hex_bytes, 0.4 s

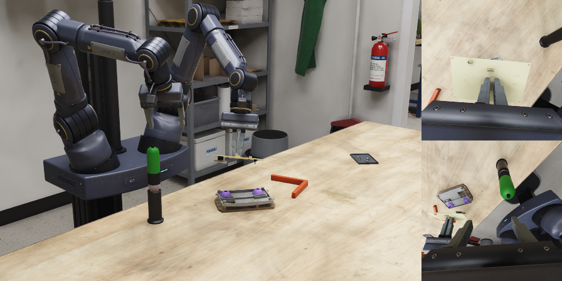R -124 355 1387, 9 90 42, -100 6 8, 76. L 79 479 1502, -9 94 -34, -99 -5 14, 7. Base. Camera 644, 0 28 96, 100 0 0

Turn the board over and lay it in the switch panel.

89F95081E6E8B824AF6EB724732A0F8F2490516FF8800800800
